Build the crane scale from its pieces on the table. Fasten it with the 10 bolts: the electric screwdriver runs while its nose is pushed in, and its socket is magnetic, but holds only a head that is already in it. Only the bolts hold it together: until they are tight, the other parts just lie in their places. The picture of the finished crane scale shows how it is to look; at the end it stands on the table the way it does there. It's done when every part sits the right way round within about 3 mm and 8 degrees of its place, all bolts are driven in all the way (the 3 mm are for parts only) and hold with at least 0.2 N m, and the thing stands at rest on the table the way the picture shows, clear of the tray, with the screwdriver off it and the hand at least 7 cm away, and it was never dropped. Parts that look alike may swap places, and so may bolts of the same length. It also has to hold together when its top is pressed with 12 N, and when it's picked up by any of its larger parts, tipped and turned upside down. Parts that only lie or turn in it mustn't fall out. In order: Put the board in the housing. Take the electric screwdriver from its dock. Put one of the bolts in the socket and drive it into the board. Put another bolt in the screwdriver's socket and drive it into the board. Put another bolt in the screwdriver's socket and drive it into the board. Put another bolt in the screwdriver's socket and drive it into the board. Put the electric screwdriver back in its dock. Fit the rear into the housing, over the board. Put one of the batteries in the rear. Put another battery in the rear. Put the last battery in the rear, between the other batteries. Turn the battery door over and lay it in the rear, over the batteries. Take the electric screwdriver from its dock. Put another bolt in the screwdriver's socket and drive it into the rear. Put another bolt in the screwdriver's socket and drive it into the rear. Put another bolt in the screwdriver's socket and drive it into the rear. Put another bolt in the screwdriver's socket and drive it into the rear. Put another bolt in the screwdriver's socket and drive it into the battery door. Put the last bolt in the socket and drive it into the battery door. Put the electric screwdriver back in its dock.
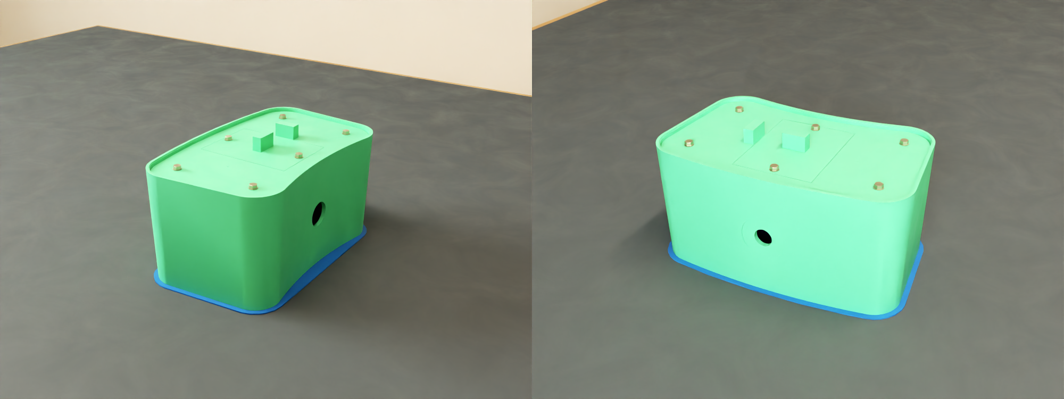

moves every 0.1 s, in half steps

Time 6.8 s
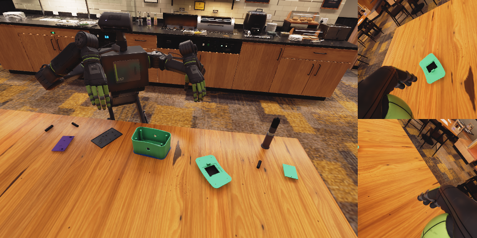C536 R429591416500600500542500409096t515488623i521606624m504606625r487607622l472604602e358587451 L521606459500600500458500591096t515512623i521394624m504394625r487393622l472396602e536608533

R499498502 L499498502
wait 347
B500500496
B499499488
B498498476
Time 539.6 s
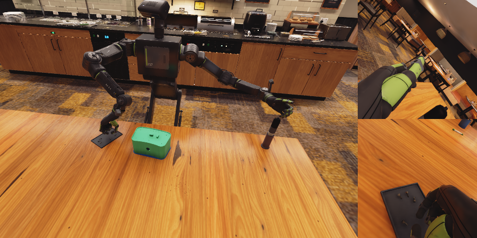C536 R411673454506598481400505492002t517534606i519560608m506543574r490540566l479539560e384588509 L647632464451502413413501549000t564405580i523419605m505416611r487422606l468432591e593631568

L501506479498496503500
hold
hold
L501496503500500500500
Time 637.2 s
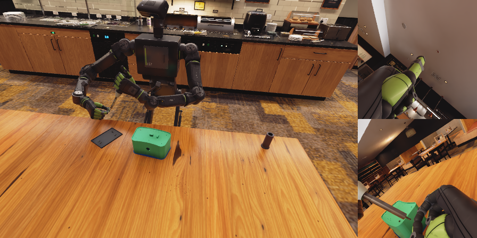C536 R415639460596529503508486401000t517540606i519551607m506543569r490541562l479540556e354626557 L429591479437468570549554569000t565405580i522460575m505464573r489465573l471454578e534630500

hold
hold
hold
Rm500500501
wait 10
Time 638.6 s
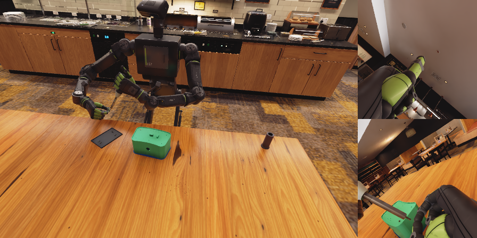C536 R415639460596529503508486401000t517540606i519551607m506543570r490540562l479540556e353626557 L429591479437468570549554569000t565405580i522460575m505464573r489465573l471454578e534630500

hold
hold
hold
hold
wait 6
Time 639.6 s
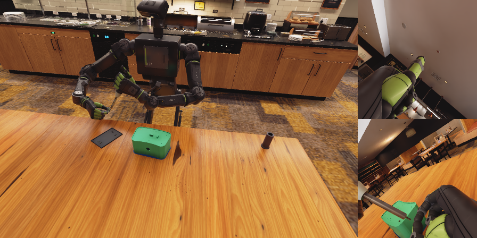C536 R415639460596529503508486401000t517540606i519551607m506543570r490540562l479540556e354626557 L429591479437468570549554569000t565405580i522460575m505464573r489465573l471454578e534630500

hold
hold
hold
hold
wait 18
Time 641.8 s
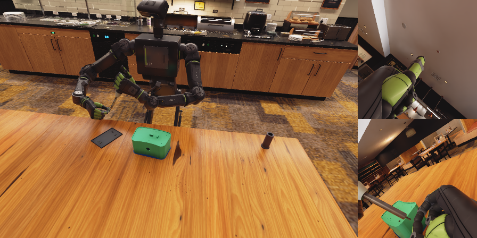C536 R415639460596529503508486401000t517540606i519551607m506543570r490540562l479540556e353626557 L429591479437468570549554569000t565405580i522460575m505464573r489465573l471454578e534630500

hold
R509498496502500504500 L510494499498498499500
R523496485510500515500 L529486487500496496500
R537496477515502525500 L550484467503494490500
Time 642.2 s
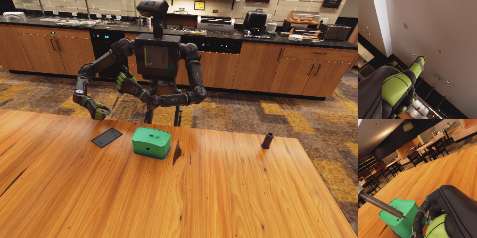C536 R417639458593536505508492401000t517540606i519551607m506543570r490540562l479540556e353624554 L433589477435468569549552570000t565405580i522460575m505464573r489465573l471454578e537629499

R542494476517502531500 L565496441507488483500
R543496474517502531500 L573510424509486480500
R541496473517504531500 L573514420508486479500
R539496474518504529500e514444441 L568512420508486479500
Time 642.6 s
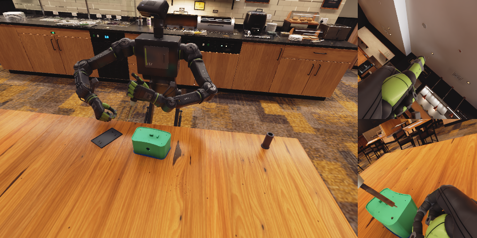C536 R426640452583555509507507400000t517540606i519551607m506543570r490540562l479540556e353613543 L448592459424475559548539579000t565405580i522460575m505464573r489465573l471454578e551622498

R539494474518502529500 L569512422511484478500
R541496473517502531500 L571514423511484478500
R543498474517502531500 L570516425509484477500
R540498472517502531500 L567514426508486479500
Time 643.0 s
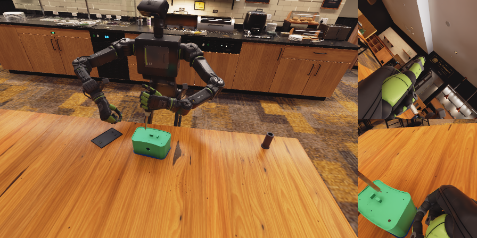C536 R434640446569570517503521402000t517540606i519551607m506543570r490540562l479540556e359603530 L463596441414483548543525587000t565405580i522460575m505464573r489465573l471454578e560612498

R538498471517502531500 L565514425508486479500
R537500473516504528500 L559520432508486479500
R534506478514504527500 L541534454506490485500
R524508486513502522500 L524538479502494492500
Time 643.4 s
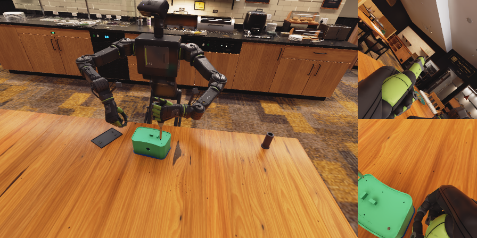C536 R441642441555580524495531405000t517540606i519551607m506543570r490540562l479540556e372596517 L473602428409491540538515591000t565405580i522460575m505464573r489465573l471454578e562606497

R512504495507500511500 L508522495
R502498501
hold
L498494503499500497500
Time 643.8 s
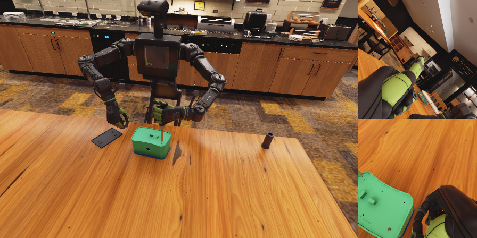C536 R442642440551582527494534406000t517540606i519551607m506543570r490540562l479540556e375594514 L474605427408492539537514592000t565405580i522460575m505464573r489465573l471454578e562607497

L499496502
hold
hold
hold
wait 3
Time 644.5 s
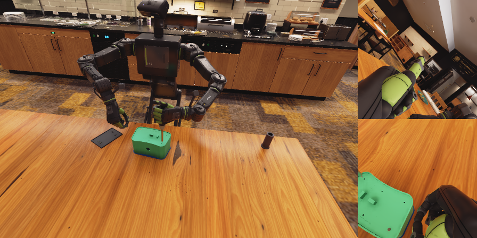C536 R442642440551582527494534406000t517540606i519551607m506543570r490540562l479540556e375594514 L474605427408492539538514592000t565405580i522460575m505464573r489465573l471454578e562607497

hold
hold
hold
hold
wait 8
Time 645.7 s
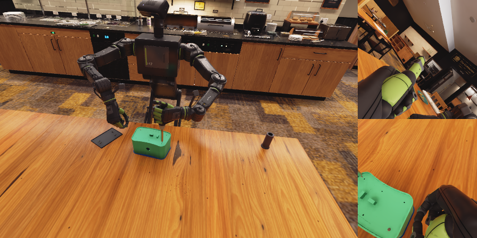C536 R442642440551582527494534406000t517540606i519551607m506543570r490540562l479540556e375594514 L474605427408492539538514592000t565405580i522460575m505464573r489465573l471454578e562607497

hold
L497498505
L493500508
L490502508
L494502506
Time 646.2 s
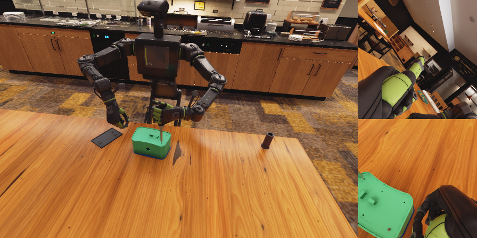C536 R442642440551582527494534406000t517540606i519551607m506543570r490540562l479540556e375594514 L473606428408492539538514592000t565405580i522460575m505464573r489465573l471454578e562607497

L499502502
L503502499
L503502499
L502500501
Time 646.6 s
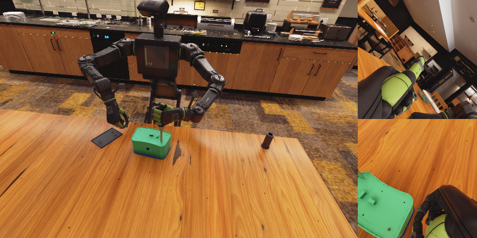C536 R442642440551582527494534406000t517540606i519551607m506543570r490540562l479540556e375594514 L473608427408492539537514592000t565405580i522460575m505464573r489465573l471454578e561608497

L501500503
L501500503
L499500502
L498500503
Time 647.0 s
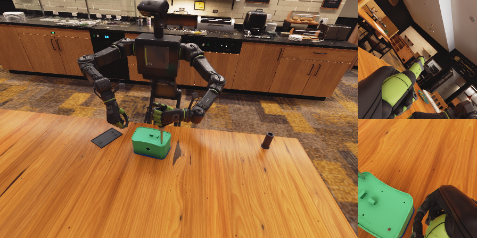C536 R442642440551582527494534406000t517540606i519551607m506543570r490540562l479540556e375594514 L474608427408492539538514592000t565405580i522460575m505464573r489465573l471454578e561608497

hold
hold
hold
hold
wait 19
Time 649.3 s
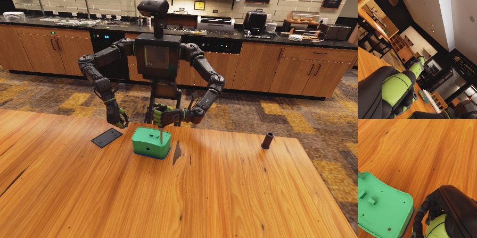C536 R442642440551582527494534406000t517540606i519551607m506543570r490540562l479540556e375594514 L473609427408492539538514592000t565405580i522460575m505464573r489465573l471454578e561608497

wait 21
L499498502
L499504502500500500500
L500508504
L500512504500500500500
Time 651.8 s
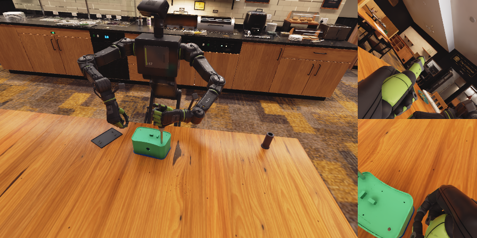C536 R442642440551582526494534406000t517540606i519551607m506543570r490540562l479540556e375594514 L474609427408492539537514592000t565405580i522460575m505464573r489465573l471454578e560609497

L498512503502500501500
L499510502503500502500
L499510502
hold
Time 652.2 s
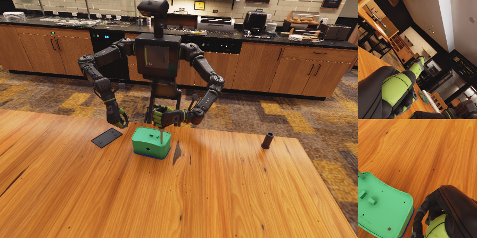C536 R442642440551582527494534406000t517540606i519551607m506543570r490540562l479540556e376594514 L474610427408492539537514592000t565405580i522460575m505464573r489465573l471454578e560609497

hold
hold
L498508503
R494502506499508502500t500501500
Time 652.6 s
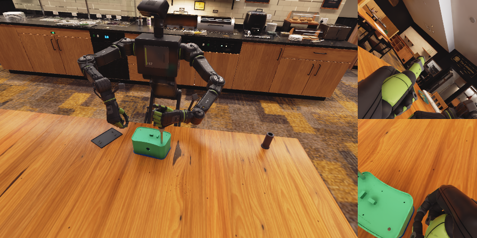C536 R442642440551582527494534406000t517540606i519551607m506543570r490540562l479540556e376594514 L474610427408492539537514592000t565405580i522460575m505464573r489465573l471454578e560609497

R482514519498534508500t500499500i499502500m500500501r500500501l500500501e474484517 L498510503
R472524532495556513500t500496500i499507500m500500502r500500502l500500502 Le493516500
R467528536495566516500t500494500i499508500m500500502
R466534538500570516500m500500502r500500502l500500502e491492507
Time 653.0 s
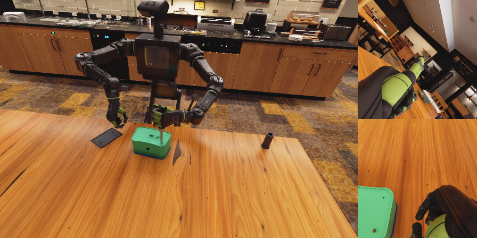C536 R436649446549587502452529417000t517536606i518558607m507543572r490540564l479540558e369592519 L473610427408492539537514592000t565405580i522460575m505464573r489465573l471454577e560611498

R465528532502572515500m500500502r500500502 L499510502
R465532532504572516500i500501501l500499502
R465536535506572517500e526512480
R466532533506570517500
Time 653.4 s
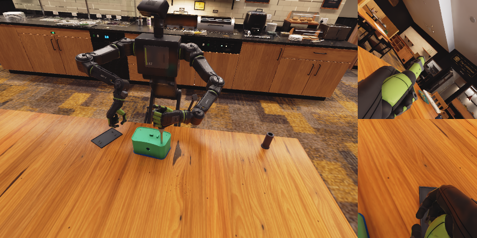C536 R428655451536592484417523450002t517534606i518559608m507543574r490540566l479539560e372592517 L473610427408492539537514592000t565405580i522460575m505464573r489465573l471454577e560610497

R465532532506570517500 L500510504
R466532531509572517500e542520476
R466540531512572514500
R470544527514566511500
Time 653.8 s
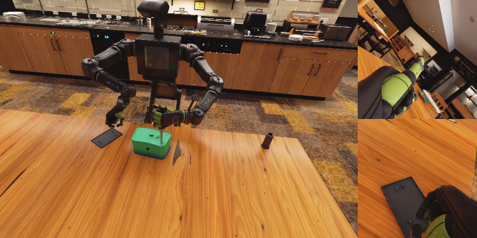C536 R419665458511597476401513507002t517534606i518559608m507543574r490540566l478539560e379598512 L473611427408492539537514592000t565405580i522460575m505464573r489465573l471454578e560611497

R482552519512550507500
R492552509507530504500 L498510503
R498530503503514502500
R499508502
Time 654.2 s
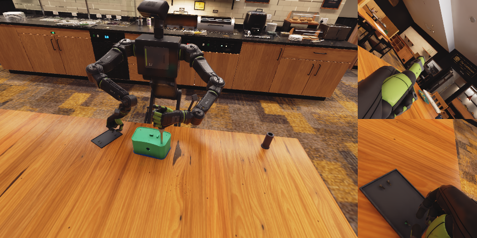C536 R417673460504598479404509528002t517534606i518559608m507543574r490540566l478539560e385605511 L473611427408492539537514592000t565405580i522460575m505464573r489465573l471454578e560611497

hold
hold
L498510503
hold
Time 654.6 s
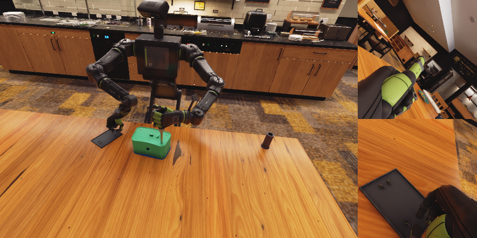C536 R417673460504598479404509528002t517534606i518559608m507543574r490540566l478539560e385605511 L474611427408492539537514592000t565405580i522460575m505464573r489465573l471454578e560611497

L498510503
hold
hold
L498510503
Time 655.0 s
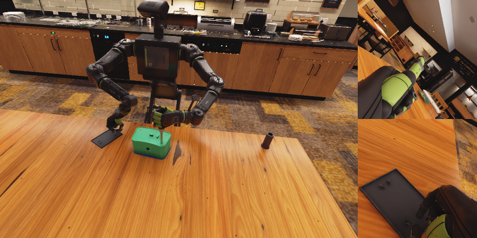C536 R417673460504598479404509528002t517534606i518559608m507543574r490540566l478539560e385605511 L474611427408492539537514592000t565405580i522460575m505464573r489465573l471454578e560611497

hold
hold
L498510503
hold
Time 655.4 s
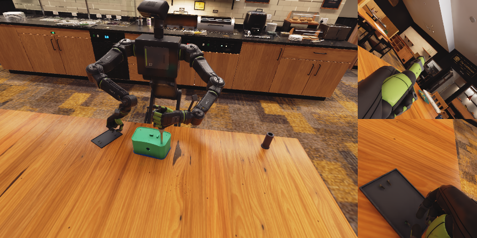C536 R417673460504598479404509528002t517534606i518559608m507543574r490540566l478539560e385605511 L474611427408492539537514592000t565405580i522460575m505464573r489465573l471454578e560611497

hold
L498510503t498499500
Lt495497499i500500495m500499494
Lt495497499
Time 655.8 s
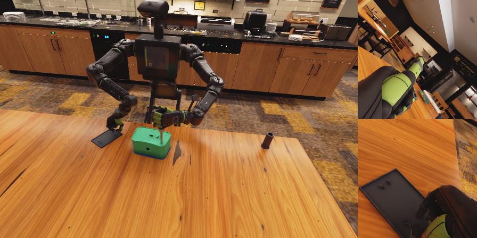C536 R417673460504598479404509528002t517534606i518559608m507543574r490540566l478539560e385605511 L474611427408492538537514592000t563404580i522460575m505464574r489465573l471454578e560611498

Lt495498499
Lt499500500
Lt503501501
Lt505502501
hold
